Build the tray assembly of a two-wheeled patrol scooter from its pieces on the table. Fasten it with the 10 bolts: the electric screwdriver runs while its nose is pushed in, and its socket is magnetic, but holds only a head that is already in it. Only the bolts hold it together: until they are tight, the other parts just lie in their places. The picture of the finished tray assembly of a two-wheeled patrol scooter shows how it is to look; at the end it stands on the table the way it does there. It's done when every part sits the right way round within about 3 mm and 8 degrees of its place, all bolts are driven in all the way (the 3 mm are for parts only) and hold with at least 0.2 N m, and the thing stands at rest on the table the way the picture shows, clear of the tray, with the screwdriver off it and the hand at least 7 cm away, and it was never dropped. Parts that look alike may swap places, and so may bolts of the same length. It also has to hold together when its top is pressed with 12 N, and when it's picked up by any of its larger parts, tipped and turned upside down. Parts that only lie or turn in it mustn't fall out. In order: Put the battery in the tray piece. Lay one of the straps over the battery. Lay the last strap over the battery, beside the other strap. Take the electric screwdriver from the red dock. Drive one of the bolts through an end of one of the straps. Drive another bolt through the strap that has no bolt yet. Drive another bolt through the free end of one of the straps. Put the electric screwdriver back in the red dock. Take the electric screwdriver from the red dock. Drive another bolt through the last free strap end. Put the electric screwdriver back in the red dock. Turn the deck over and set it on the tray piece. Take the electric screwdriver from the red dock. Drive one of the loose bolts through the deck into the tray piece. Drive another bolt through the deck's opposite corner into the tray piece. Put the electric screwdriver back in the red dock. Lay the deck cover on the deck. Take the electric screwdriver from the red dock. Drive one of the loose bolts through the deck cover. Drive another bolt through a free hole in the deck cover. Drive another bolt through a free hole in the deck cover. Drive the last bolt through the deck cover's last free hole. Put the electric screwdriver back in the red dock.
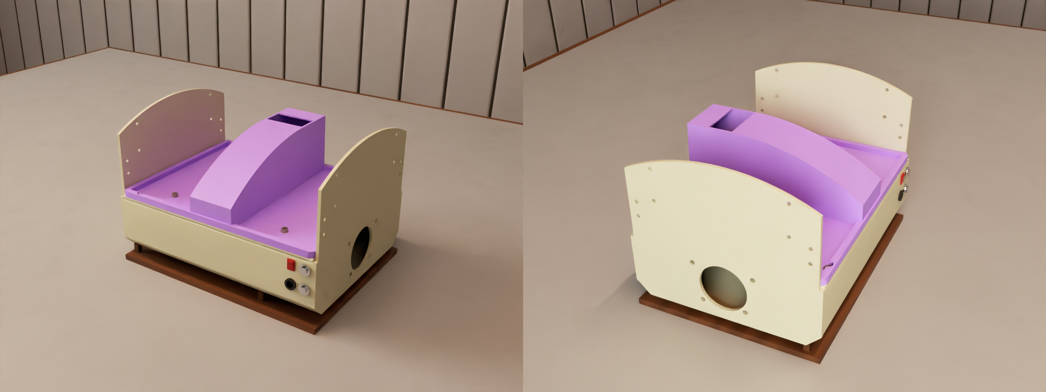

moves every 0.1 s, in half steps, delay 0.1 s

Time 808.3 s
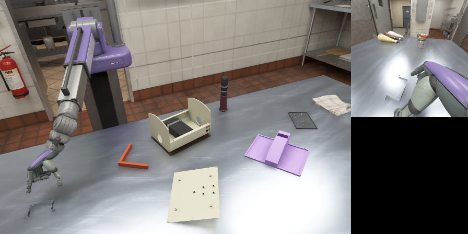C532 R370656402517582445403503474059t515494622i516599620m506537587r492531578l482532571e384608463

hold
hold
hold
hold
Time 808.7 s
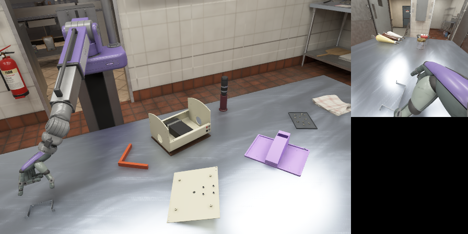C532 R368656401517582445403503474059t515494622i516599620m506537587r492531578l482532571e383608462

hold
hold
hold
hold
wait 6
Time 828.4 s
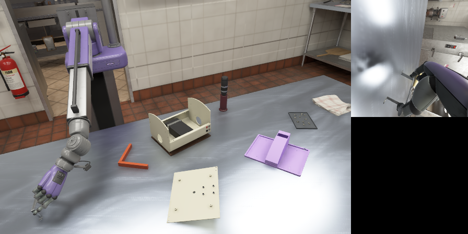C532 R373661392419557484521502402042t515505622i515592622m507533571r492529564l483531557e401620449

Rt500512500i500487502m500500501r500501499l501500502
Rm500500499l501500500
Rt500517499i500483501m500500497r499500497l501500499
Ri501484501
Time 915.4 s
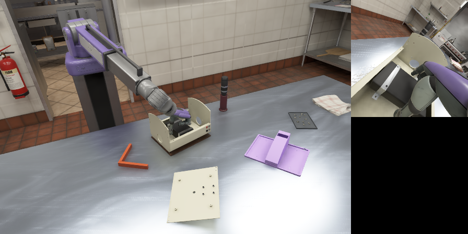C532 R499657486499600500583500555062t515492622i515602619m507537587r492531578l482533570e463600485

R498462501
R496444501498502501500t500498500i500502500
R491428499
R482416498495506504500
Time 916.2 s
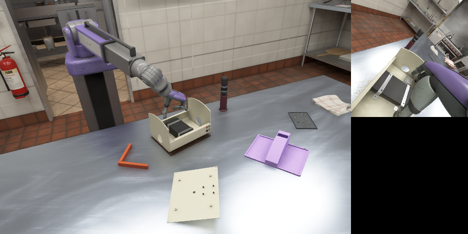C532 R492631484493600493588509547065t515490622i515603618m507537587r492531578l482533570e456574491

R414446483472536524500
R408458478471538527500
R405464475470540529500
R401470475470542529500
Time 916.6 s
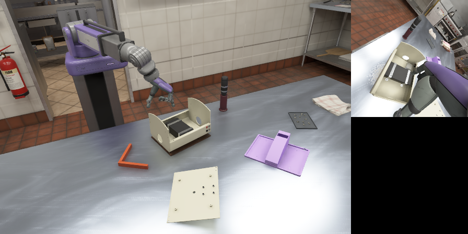C532 R475621480474595480593530521065t515490622i515603618m507537587r492531578l482533570e447564501

R399476477468542530500
R399482477468542530500
R401488477466542531500
R401496475466544531500
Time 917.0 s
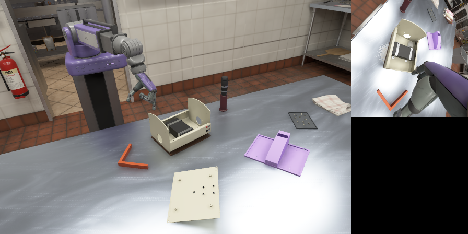C532 R455616475450582473586548485065t515490622i515603618m507537587r492531578l482533570e440561509

R399500475467544532500
R396502474467544532500
R397500471467542532500
R399502471469542532500
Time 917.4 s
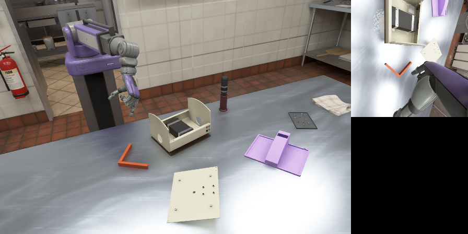C532 R434615470427563476566557450065t515490622i515603618m507537587r492531578l482533570e436566512

R399504471468542530500
R404504471468542530500
R411502473472538529500
R425502479477530525500
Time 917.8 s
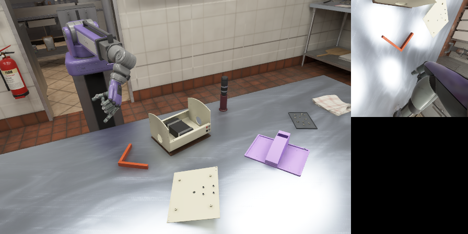C532 R414615465411543488536553423065t515490622i515603618m507537587r492531578l482533570e433574508

R444502485482522517500
R465502491489514510500
R484500495496506506500
hold
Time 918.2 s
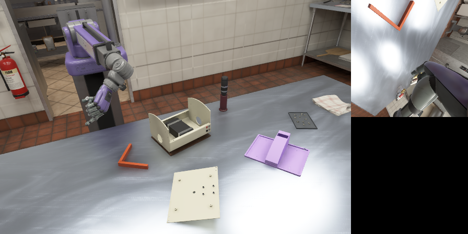C532 R405615462406534497520547414065t515490622i515603618m507537587r492531578l482533570e431578506

hold
hold
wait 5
B500501500
B500504500
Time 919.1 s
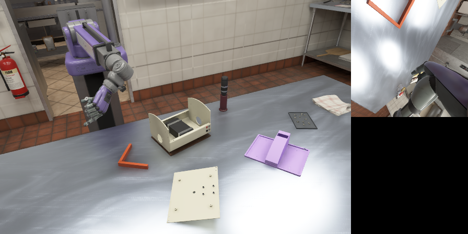C532 R404615462406533497519548414065t515490622i515603618m507537587r492531578l482533570e431579506

B499510500
B498515500
B498520500
B498526500
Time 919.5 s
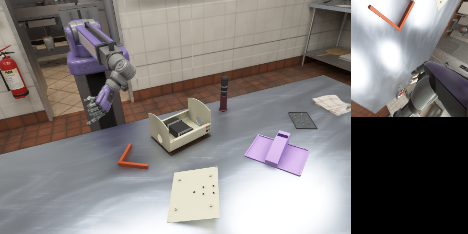C532 R409615464406533497519548414065t515490622i515603618m507537587r492531578l482533570e437579508

B497531500
B496536500
B496540500
B496544500
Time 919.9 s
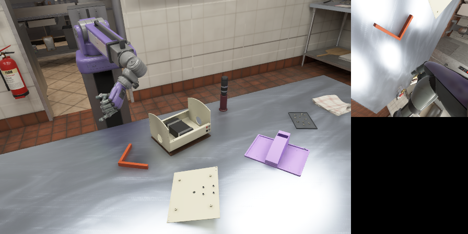C532 R422615470406533497519548414065t515490622i515603618m507537587r492531578l482533570e451579515

B495549500
B495553500
B495556500
B494559501
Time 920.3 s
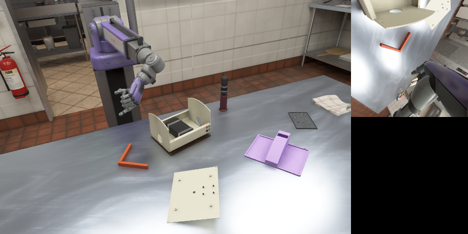C532 R442615480406533497519548414065t515490622i515603618m507537587r492531578l482533570e472579525

B494563501
B494567500
B494567500
B493569500
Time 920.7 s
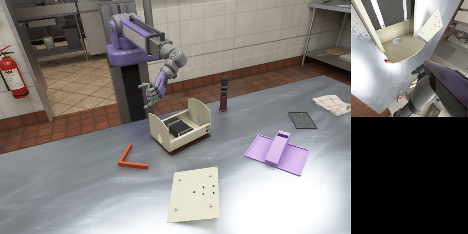C532 R468615492406533497519548414065t515490622i515603618m507537587r492531578l482533570e498579537

B493570500
B493573500
B493571500
B493571500
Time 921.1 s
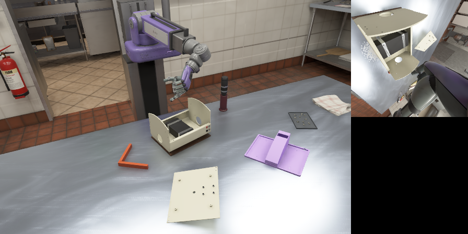C532 R496615505405533497519548414065t515490622i515603618m507537587r492531578l482533570e526579550

B493573501
B493573501
B493571500
B494568500
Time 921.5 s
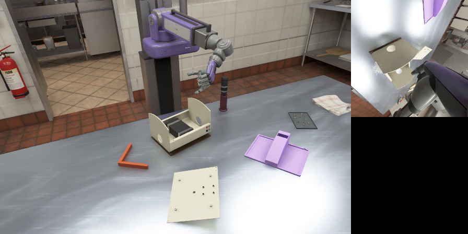C532 R526615519405533497519548414065t515490622i515603618m507537587r492531578l482533570e555579564

B494567500
B494566500
B494563500
B494558500
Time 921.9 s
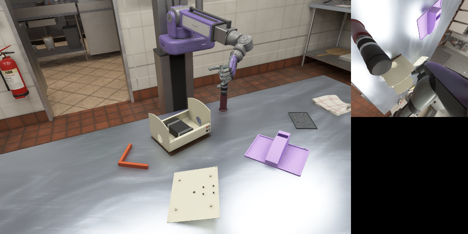C532 R552615532405532497519548414065t515490622i515603618m507537587r492531578l482533570e582579576

B495556500
B495553500
B495548500
B496544500
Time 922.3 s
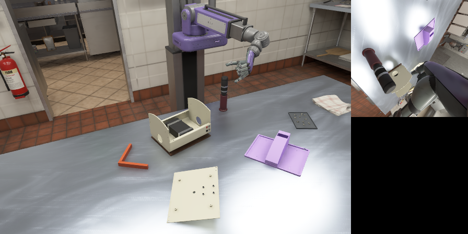C532 R574615542405533497519548414065t515490622i515603618m507537587r492531578l482533570e603579586

B496540501
B496535501
B497531500
B498525500
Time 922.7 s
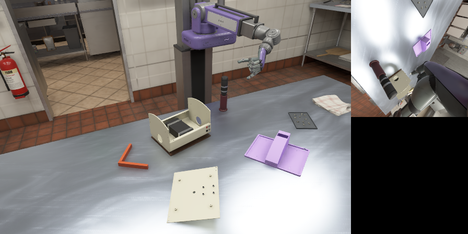C532 R590615549405533497519548414065t515490622i515603618m507537587r492531578l482533570e617579593

B498520500
B499515500
B499509500
B499504500
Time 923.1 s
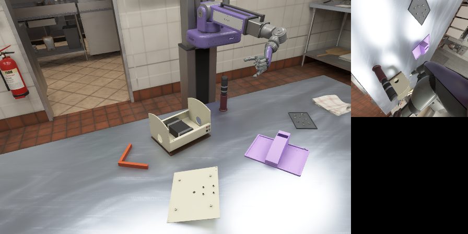C532 R597615553406533497519548414065t515490622i515603618m507537587r492531578l482533570e623579596

hold
hold
hold
hold
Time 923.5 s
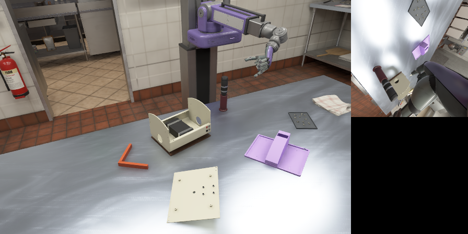C532 R597615553406533497519548414065t515490622i515603618m507537587r492531578l482533570e624579596

hold
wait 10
R493500498498502501500
R482502496495506504500
R465504491490512508500
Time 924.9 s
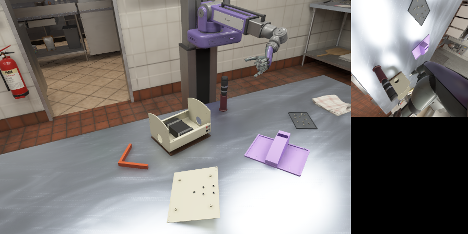C532 R596616553405531498517547413065t515490622i515603618m507537587r492531578l482533570e623580596

R446506483486520513500
R426508476480528517500
R413512473476534523500
R407512470474536524500
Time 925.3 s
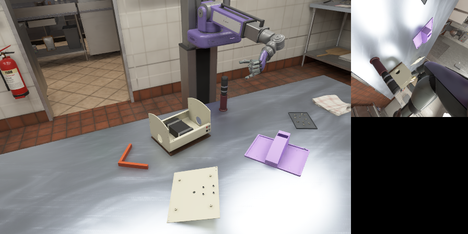C532 R583617549403521512497536407065t515490622i515603618m507537587r492531578l482533570e619587588

R414512472474532524500
R429508478479526520500
R449506486486518513500
R468504492491512510500
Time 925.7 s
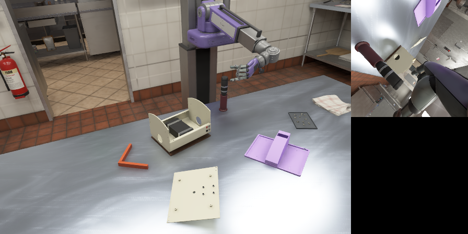C532 R568619545405512528475521405065t515490622i515603618m507537587r492531578l482533570e612596578

R484502497
hold
hold
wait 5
Rm500500501
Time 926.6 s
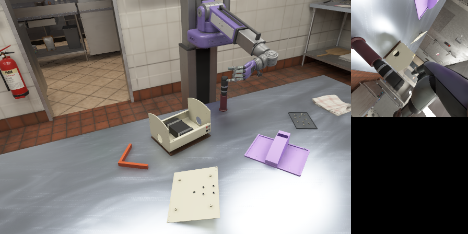C532 R567619544405510530472518406065t515490622i515603618m507537587r492531578l482533570e611598577

Ri502500500m499506511r499501506l500500502
Ri504500501m498522528r497512528l498505516
Ri505500501m497549534r496544543l493527532
Rm499559523r496561534l490555529
Ri502500500m500544509r498555514l492561511
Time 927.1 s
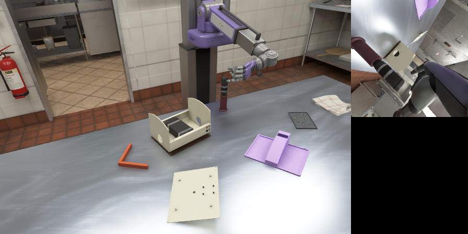C532 R567619544405510530472518406082t515490622i520603619m504570620r487557616l478547596e611598577

Rm500523500r501532500l494543497
Rm500509499r501514498l500517495
Rr501508498l501505498
Rl501502499
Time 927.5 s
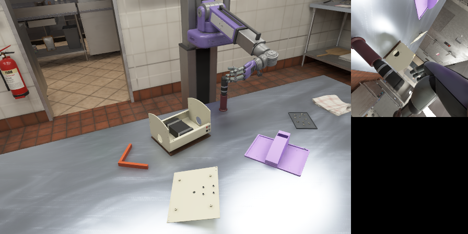C532 R567619544405510530472518406093t515491622i521603619m504604623r488602621l471599600e611598577

Rr500503499l500502499
hold
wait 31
R494502502
R487512506
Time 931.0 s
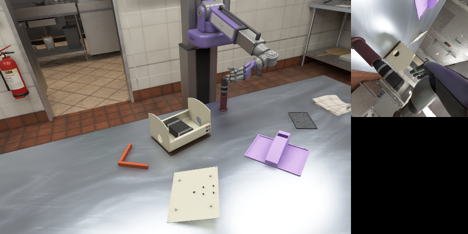C532 R566619544405510530472518406093t515490622i521603619m504605623r488605619l472601599e611598577

R478526510
R467540513499502498500
R457546517
R451546519
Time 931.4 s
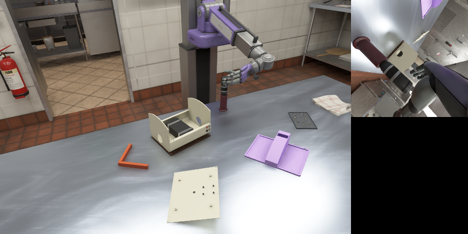C532 R561627547405511531471518406093t515490622i521603619m504605623r488605619l472601599e606604579

R451540519501500497500
R457530517
R465518514
R475510508
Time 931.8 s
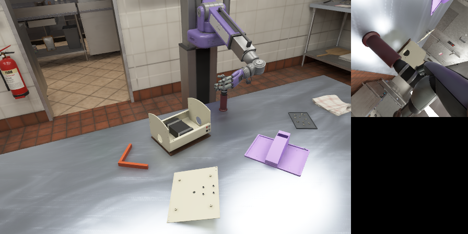C532 R552633550406511531472519406093t515490622i521603619m504605623r488605619l472601599e599609582

R485504505
R492502503
hold
hold
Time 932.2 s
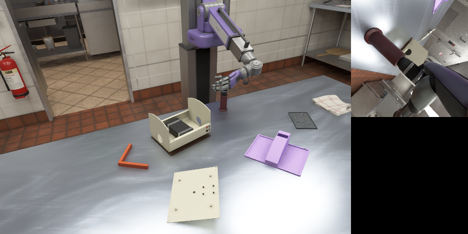C532 R550634550406511531472519406093t515490622i521603619m504605623r488605619l472601599e597609582

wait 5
Rt502503501i500494502m500498500
Rt507519502i500468502m500484501r500491503l500498501
Rt514547498i500442485m501447489r500458500l501482506
Rt514557488i498438457m501433466r502433479l505449500
Rt511548483i494463459m501447458r504436455l509435476
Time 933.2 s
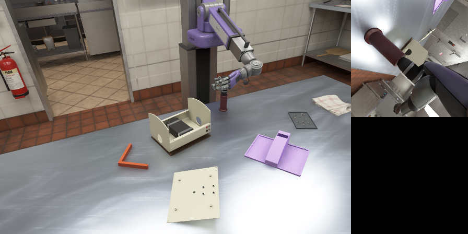C532 R550634550406511531472519406052t522510625i525570621m504584623r488591623l472596601e597609582

Rt506527486i497487472m501474463r504463451l509450461
Rt502516490i500495486r502487468l505477469
Rt502511492i500495486m500498491l501494484
Rt500509494i500495487m500499494r500500494l501499494
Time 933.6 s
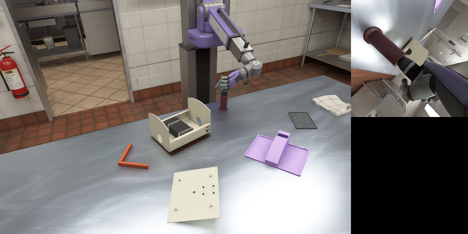C532 R550634550406512531471519406000t535555609i519536585m506529578r492526574l480530573e597609582

Rt499508494i501495486r500500493l502499493
Rt498509494i501496486m500499495r500500493l502499492
Rt499507495i500497487r500499494l503498491
R503498501t497508495i500497486m500500496l502499492
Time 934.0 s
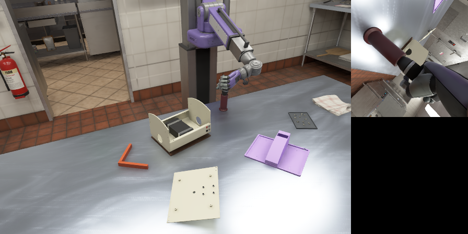C532 R550634550406512531471519406000t536561604i520534580m506529575r492526571l481529570e597609582

R503494501t497508495i500497486m500500496r499500494l503499491
R503490501t497508495i500497485l503499490
R503478501t497509495i500497484m500500496
R501466502t497509495r499501494l503500489
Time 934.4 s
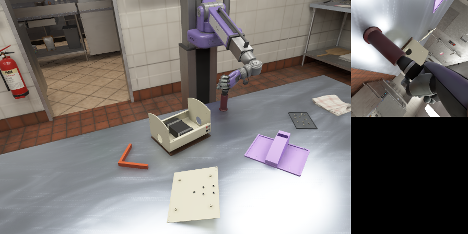C532 R550634550406512531471519406000t535563602i520534579m506529574r492525570l481529569e597609582

R501448502i500497483l503500489
R500434500t497509494i500497482r499501494l503500488
R498424501r499501493
R498420501i500497481l503500487
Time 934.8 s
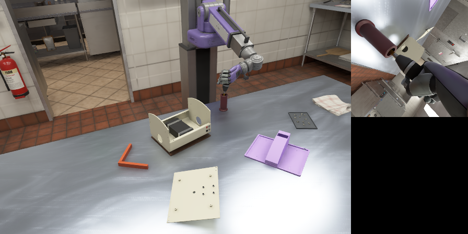C532 R550623550406511531472519406000t535564602i520534579m506528574r492526569l481528568e597598583

R497424503i500497480
R499436503i500497479l503501486
R498452501t497509494m500501497r499502493
R498466501i500497478l502501486
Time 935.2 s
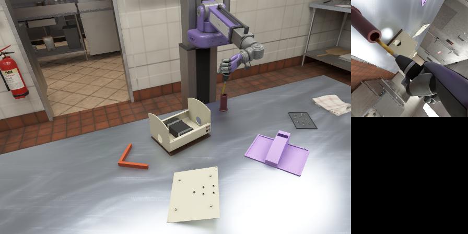C532 R550609551406511531472519406000t534564602i519533578m506528574r492526569l481528568e597587584

R498482501i500497477l502501485
Rt498510494
Ri500497476l502502486
Ri500497475r500502492
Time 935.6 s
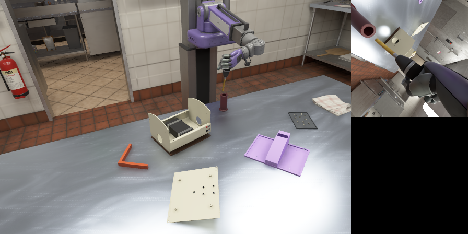C532 R550606550405511531472519406000t534565602i519533578m506529574r491526569l480528566e597586583

hold
Rl502502486
hold
Rt498510493
Rm499501498
hold
hold
Rl502502485
Rt498511493
Rm501500498r500502492
hold
Rr500502491
hold
Rt497510492
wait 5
Rt498509494l502501485
hold
Rt498509495
Ri501498475m500499498r499501491
hold
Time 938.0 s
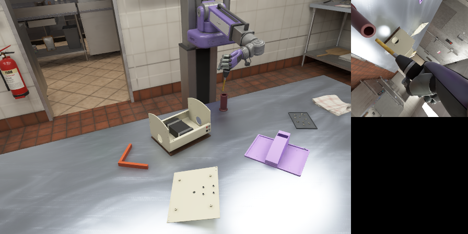C532 R550606550405511531472519406000t534565602i519533577m505529574r491526568l480528565e597586583

hold
hold
hold
hold
Rm500500499r500502491
Rl502501486
Ri500498475
Rm500501498
Rt497510493
hold
Rl501501486
Rr499502490
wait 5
Rr500502490
hold
Rm500500499
hold
R501496502499502496500
R504496501498506494500
R512496498495514491500
R521498495492526484500t498509494
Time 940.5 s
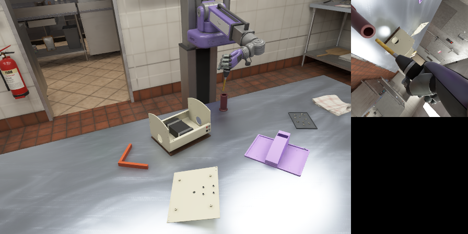C532 R551606550407513533469519407000t534565602i519533577m505529574r492526568l480528565e598585581

R533500493490536476500
R544508493488544470500
R551516495485548469500r500503490
R554522497484548465500l502502487
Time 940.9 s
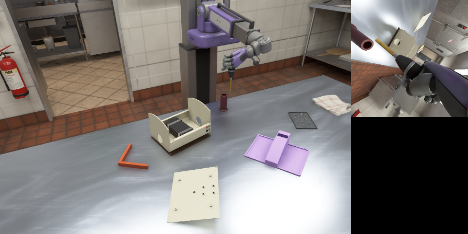C532 R559608550421530554450519416000t535565602i519533577m505529574r492526568l480528565e603580568

R556528498481548462500m500500498
R558534502478544459500t498509494
R556540504475542458500
R561542507475542458500
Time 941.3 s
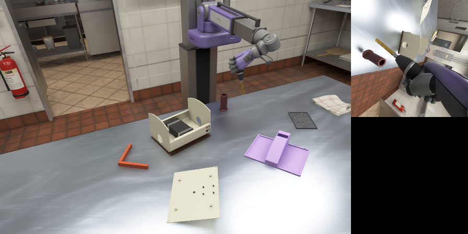C532 R572616550451554568431524431000t535565602i519533577m505529574r492526569l480528565e604576559

R565540505477544457500r500502490
R571538503480546458500
R577536501482548460500t499509494
R586532498485550463500l501501487
